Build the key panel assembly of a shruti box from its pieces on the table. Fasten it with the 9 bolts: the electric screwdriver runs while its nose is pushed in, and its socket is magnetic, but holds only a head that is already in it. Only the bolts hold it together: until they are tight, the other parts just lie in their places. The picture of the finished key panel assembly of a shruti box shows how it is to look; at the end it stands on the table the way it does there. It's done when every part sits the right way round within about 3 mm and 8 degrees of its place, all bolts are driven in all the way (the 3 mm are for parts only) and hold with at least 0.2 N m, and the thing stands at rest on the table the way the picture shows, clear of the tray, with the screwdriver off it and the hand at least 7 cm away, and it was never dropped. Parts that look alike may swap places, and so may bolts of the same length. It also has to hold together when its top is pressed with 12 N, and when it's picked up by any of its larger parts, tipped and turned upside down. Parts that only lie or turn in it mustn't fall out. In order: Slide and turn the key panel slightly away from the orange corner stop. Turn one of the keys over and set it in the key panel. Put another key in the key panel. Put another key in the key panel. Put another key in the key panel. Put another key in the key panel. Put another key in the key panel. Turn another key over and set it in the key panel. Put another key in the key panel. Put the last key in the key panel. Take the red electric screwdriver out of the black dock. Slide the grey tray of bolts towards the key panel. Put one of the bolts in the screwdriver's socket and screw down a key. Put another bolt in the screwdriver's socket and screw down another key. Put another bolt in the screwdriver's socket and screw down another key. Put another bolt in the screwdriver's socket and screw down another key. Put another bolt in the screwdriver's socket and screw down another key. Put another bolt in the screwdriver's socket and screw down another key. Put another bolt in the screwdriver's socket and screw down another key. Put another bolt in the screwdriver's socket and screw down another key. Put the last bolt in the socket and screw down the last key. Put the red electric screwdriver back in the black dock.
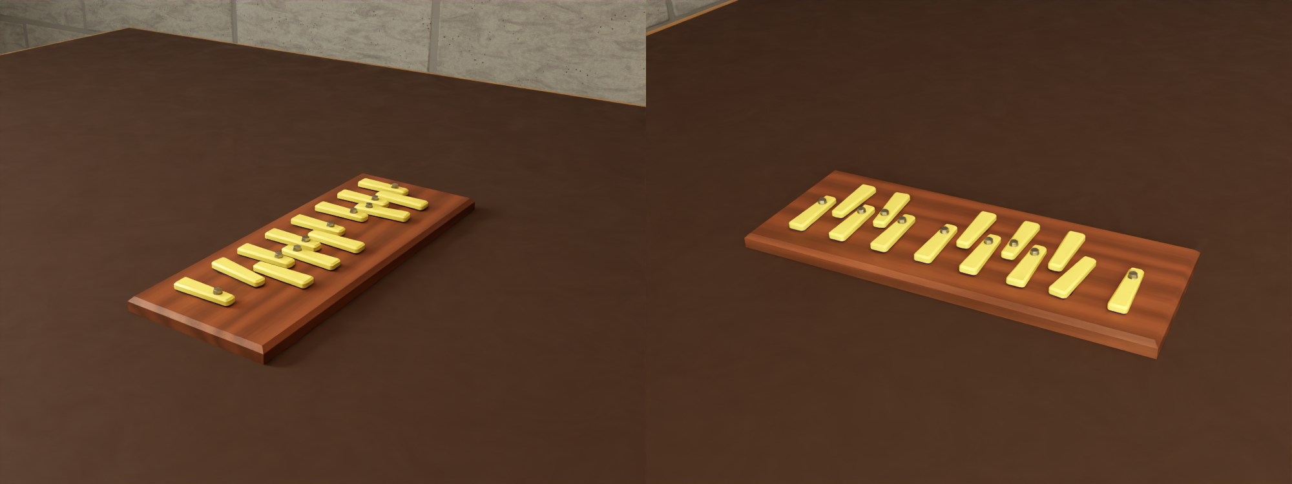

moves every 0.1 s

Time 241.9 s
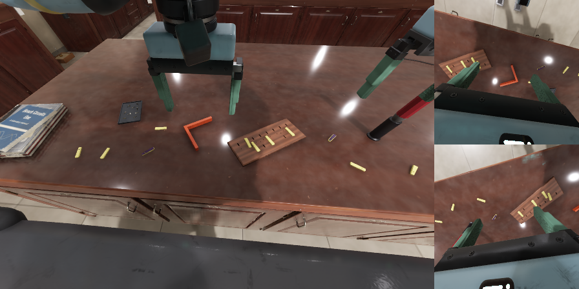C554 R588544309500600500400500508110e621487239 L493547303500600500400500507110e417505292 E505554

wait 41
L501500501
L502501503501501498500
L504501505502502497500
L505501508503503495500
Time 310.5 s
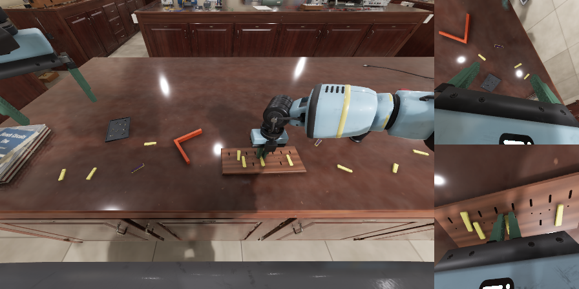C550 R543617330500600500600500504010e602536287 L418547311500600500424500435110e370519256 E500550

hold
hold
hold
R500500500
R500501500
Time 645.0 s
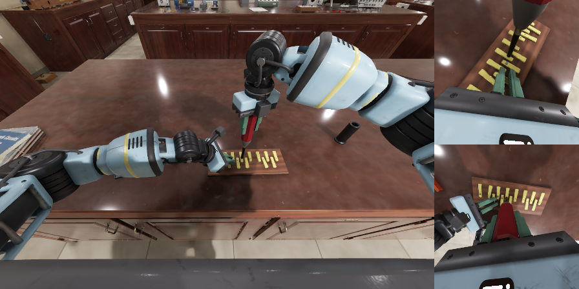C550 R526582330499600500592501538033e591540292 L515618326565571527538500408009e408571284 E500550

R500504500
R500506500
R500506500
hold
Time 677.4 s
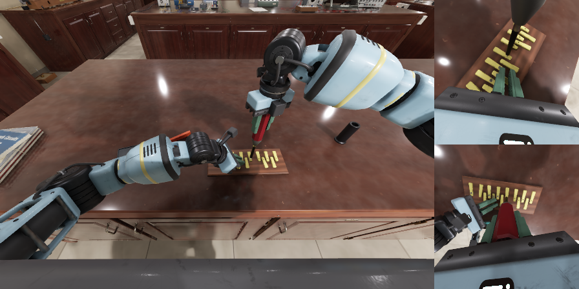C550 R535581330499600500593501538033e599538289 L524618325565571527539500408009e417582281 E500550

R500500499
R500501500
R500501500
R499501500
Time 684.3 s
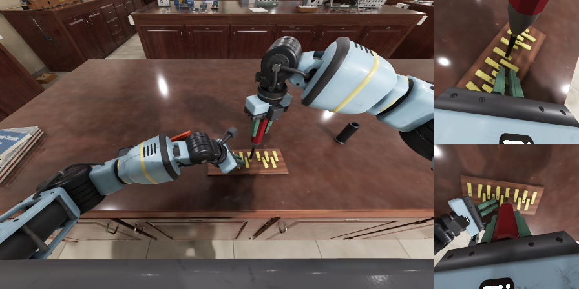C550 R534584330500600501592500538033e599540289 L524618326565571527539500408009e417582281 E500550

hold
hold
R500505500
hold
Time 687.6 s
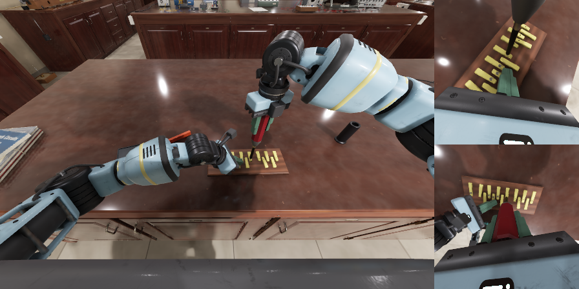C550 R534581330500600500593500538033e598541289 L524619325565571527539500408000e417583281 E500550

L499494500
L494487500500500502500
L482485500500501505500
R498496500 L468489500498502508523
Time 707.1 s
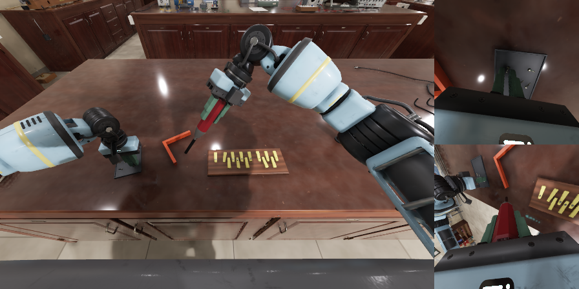C550 R494572332445581478575559531033e578550295 L418624326500600500402500481011e374556264 E500550

hold
hold
hold
hold
hold
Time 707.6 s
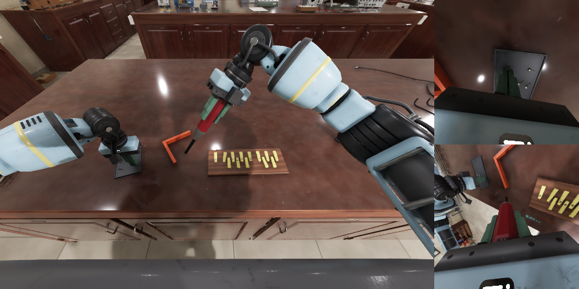C550 R494572332445581478575559531033e578550295 L418624326500600500402500481002e374556264 E500550

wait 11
L500498500
L500491500
L502483500501497499500
L509480499501491496500
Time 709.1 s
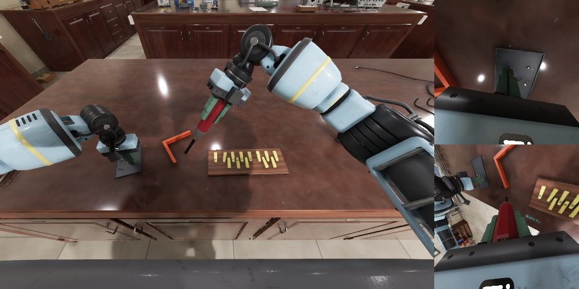C550 R494572332445581478575559531033e578550295 L418621326501600501402501479002e374555263 E500550

L516483498501484493500
L522489498502477490500
L527495497502473488500
L528497497501471486500
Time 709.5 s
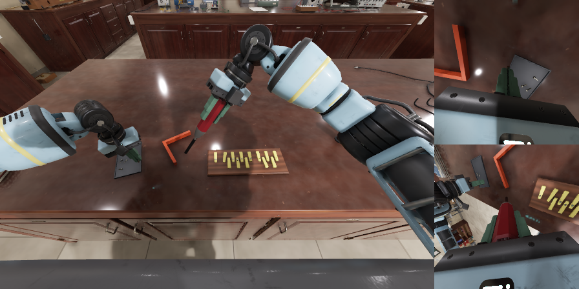C550 R494572332445581478575559531033e578550295 L427616325513599506415514450002e373555262 E500550

L529497497499471485500
L529498497498471485500
L529498497497472484500
L528498497496472484500e497504495
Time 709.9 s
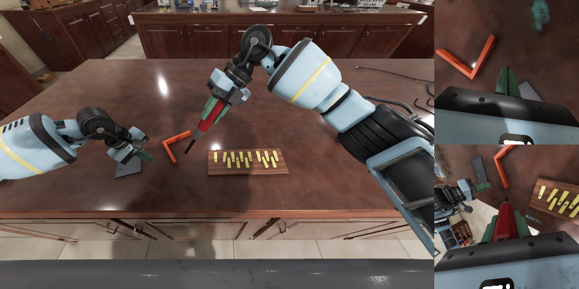C550 R494572332445581478575559531033e578550295 L440615324531594513449528419002e372558259 E500550

L528497496494473484500
L527497497493475483500
L525498498493477484500
L523498498493478485500
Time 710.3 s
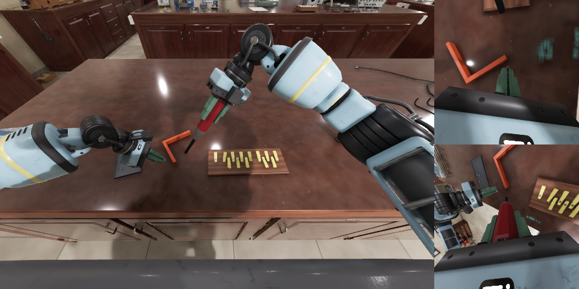C550 R494572332445581478575559531033e578550295 L451613323547586519490527404002e371560258 E500550

L522498498492480486500
L520498498492483486500
L519498499493485487500
L517497499493487489500
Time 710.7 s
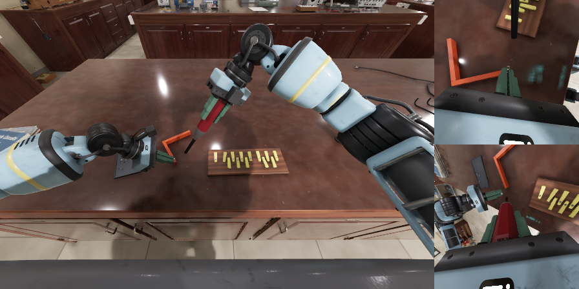C550 R494572332445581478575559531033e578550295 L460613322558578524520514403002e372564257 E500550

L515496499494489490500
L514496499495490491500
L513495499495492493500
L512493500496495495500
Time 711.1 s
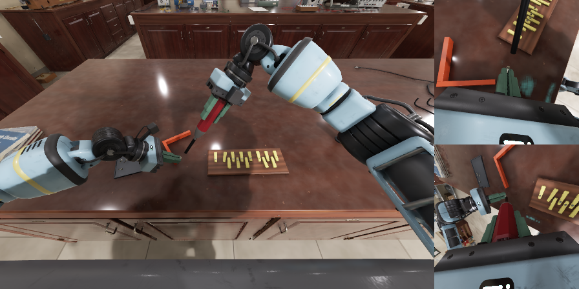C550 R494572332445581478575559531033e578550295 L466611322563573527535504406002e373566257 E500550

L510492501498497497500
L506492502
L503494502
L502497501
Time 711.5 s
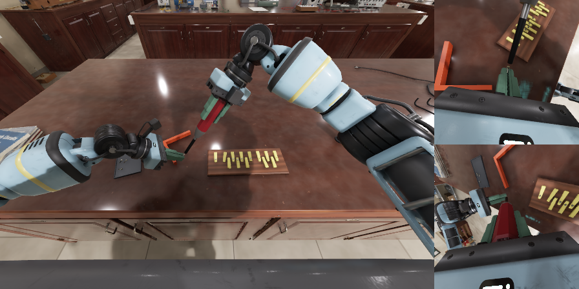C550 R494572332445581478575559531033e578550295 L469608323565571527539500408002e374566259 E500550

L500498500
L500499499
hold
hold
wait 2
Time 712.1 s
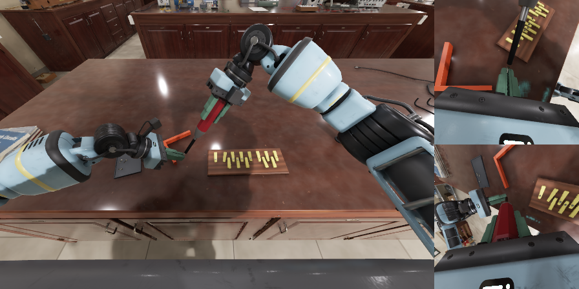C550 R494572332445581478575559531033e578550295 L470607323565571527539500408002e374566259 E500550

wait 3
L500499500
L502497501
L504496502
L505495502
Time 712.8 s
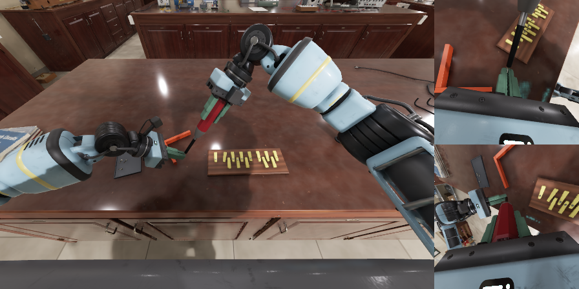C550 R494572332445581478575559531033e578550295 L471606323565571527538500408002e375566260 E500550

L504495502
L505493502
L506493502
L505493501
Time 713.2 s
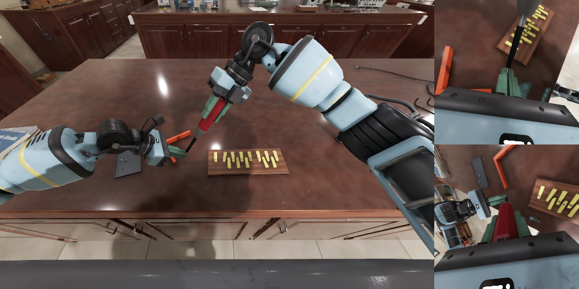C550 R494571332446581478575558531033e579550295 L472605324564572527539500408002e376566261 E500550

hold
L503495501
L504495501
hold
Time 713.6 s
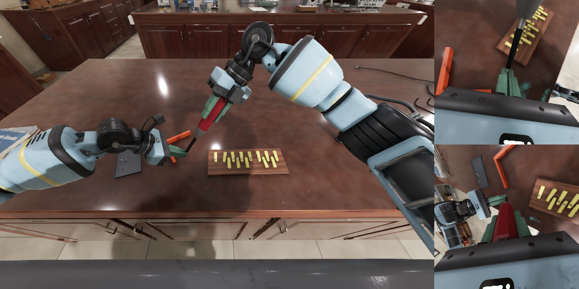C550 R494571332446581478575559531033e579550295 L472605324564572527539500408002e376566262 E500550

L504494502
hold
L504494501
L504494501
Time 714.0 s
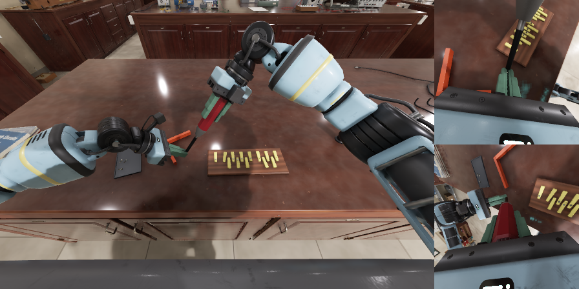C550 R494571332445581478575559531033e579550295 L473604324564572527539500408002e376566262 E500550

hold
hold
hold
hold
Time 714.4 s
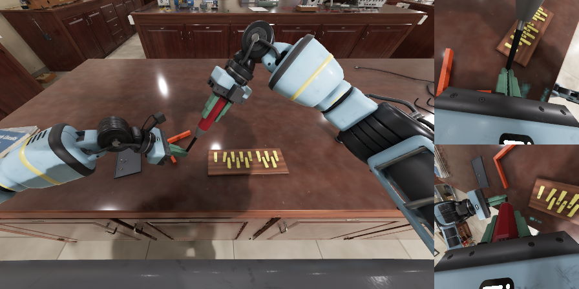C550 R495571333446581478575559531033e579549295 L473604324564572526538500408002e377566262 E500550

hold
hold
hold
hold
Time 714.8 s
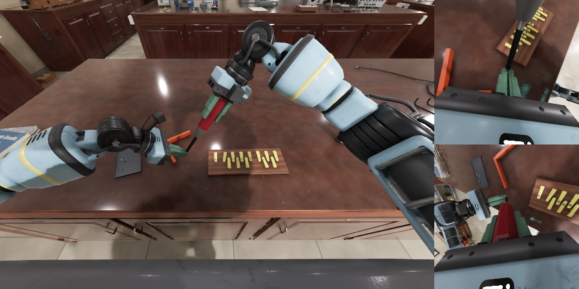C550 R495571333446581478575559531033e579549295 L473604324564572526538500408002e377566262 E500550

hold
L504496501501500498514
L504496501501500498508
hold
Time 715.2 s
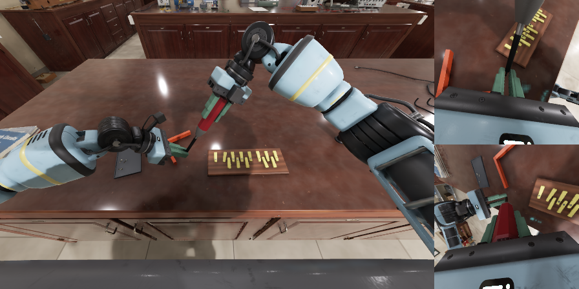C550 R494571332445581478575559531033e579550295 L474603324565571527538500408011e377566262 E500550

hold
R502498500 L500502499
R506494501500500499500 L499507498
R515492502501500497500 L504511498
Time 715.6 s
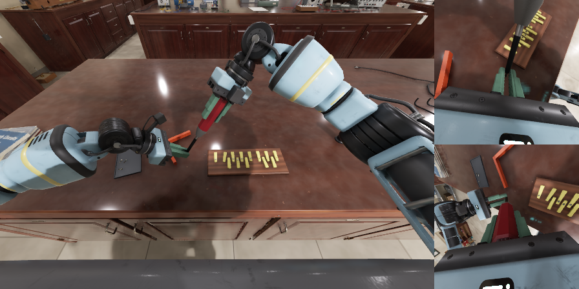C550 R495571332446581478575559531033e579550295 L474604324566570527538500408011e377566262 E500550

R525492501503500493500 L517512499
R535495499505500489500 L532508500
R542499498506500486500 L543505501
R546501498506500485500 L548504502
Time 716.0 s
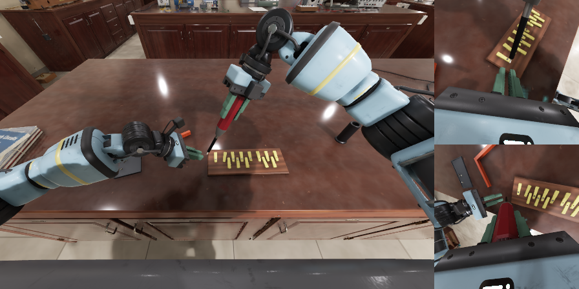C550 R511570332462591485584541535033e587545293 L489608324565571527538500408009e385571268 E500550

R545501498506500485500 L551503501
R543501498506500485500 L549503501e539507523
R539501497505500486500 L547503502
R536501498505500487500 L544502503
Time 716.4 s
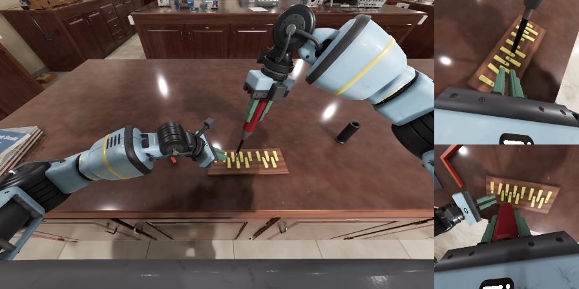C550 R529571331482598493591519537033e596541290 L510610325565571527538500408009e401575278 E500550

R532502498504500489500e517487493 L540503501
R528502499504500490500 L536502501e532504512
R524503499503500491500 L532503501
R519503499503500494500 L528502502501500500500
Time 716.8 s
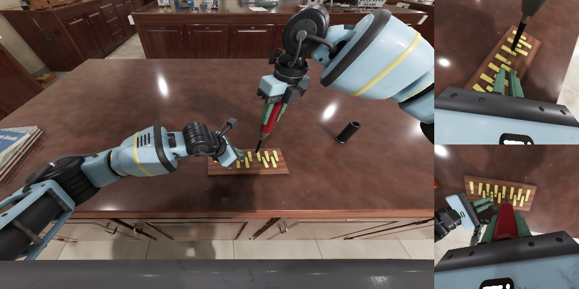C550 R540572331496600499592505538033e602536287 L524610326565571527538500408009e416577284 E500550

R512509499501500496500 L524509501
R506509500501500498500 L519508501
R502508500 L510511500
R500505499 L504512500
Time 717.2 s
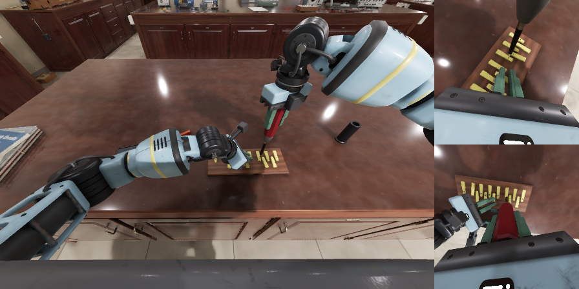C550 R543577331499600500592500538033e604537286 L532615327565571527538500408009e424579284 E500550

L502510500
L501506500
L500503500
hold
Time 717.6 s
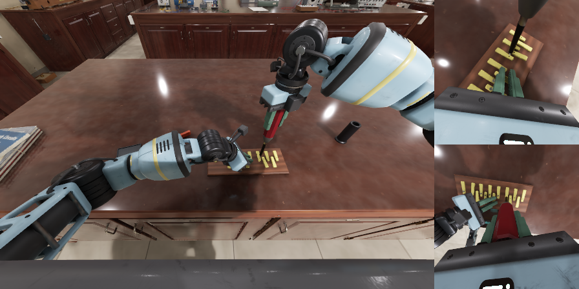C550 R543577331499600500593501538033e605538286 L532617327565571527538500408009e424581284 E500550

hold
hold
hold
hold
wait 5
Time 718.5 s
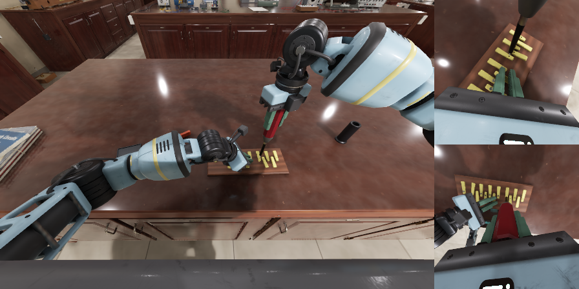C550 R543577331499600500592501538033e605538286 L532617327565571527538500408009e424581284 E500550

hold
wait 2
R500499500
R500500500
R500502499
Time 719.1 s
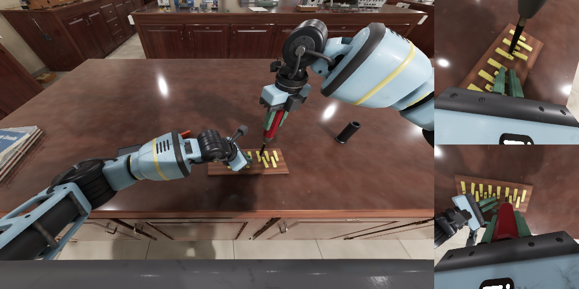C550 R543577331499600500592501538033e605538286 L532617327565571527538500408009e424581284 E500550

R500502499
R500501500
hold
R500500500
